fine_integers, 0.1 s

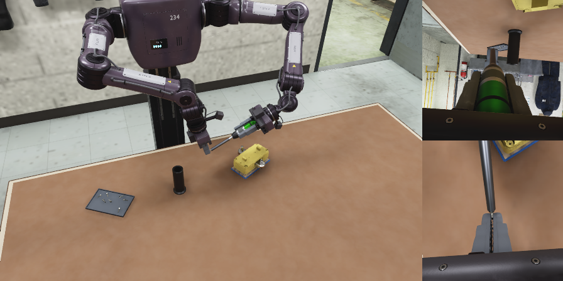R 436 59 863, 0 24 -97, 100 0 0, 2. L 437 190 921, -1 -90 -43, 100 -1 -1, 29. Base. Camera 1359 -214 1736, -72 23 -65, 31 95 -1
43570,5891,86275,-20908,-20884,-2573,182,43678,19041,92073,15343,15325,-9721,2939,0,0,0

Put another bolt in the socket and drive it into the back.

43575,6061,86429,-20869,-20865,-2637,15,43653,18549,91833,15353,15325,-9727,0,-1,11,-3
